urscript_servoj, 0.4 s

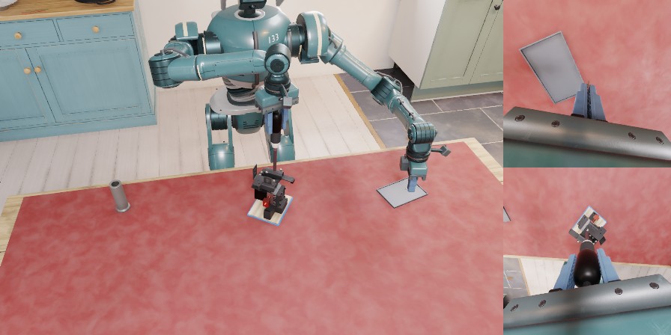R joints 107 13 -86 85 -74 99 -123, 443 3 338, 1 0 -100, 30 -95 0, 34. L joints 41 48 -29 77 51 -95 79, 522 440 91, 10 7 -99, 94 -33 8, 3. Torso joints 388. Base. Camera 1342 -214 1029, -73 12 -68, 17 99 -1
servoj([1.8703, 0.2186, -1.5011, 1.4843, -1.2977, 1.7219, -2.1475]) # right
rq_move(175) # right
servoj([0.7210, 0.8442, -0.5085, 1.3435, 0.8898, -1.6642, 1.3796]) # left
rq_move(249) # left
set_torso([0.388])
set_base([0.000, 0.000, 0.0000])

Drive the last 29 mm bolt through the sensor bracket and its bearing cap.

servoj([1.9149, 0.0984, -1.4654, 1.4321, -1.2561, 1.7448, -2.0734]) # right
rq_move(255) # right
servoj([0.5640, 0.7746, -0.2140, 1.4759, 1.2473, -1.6654, 1.7087]) # left
rq_move(242) # left
set_torso([0.389])
set_base([0.000, 0.000, 0.0001])
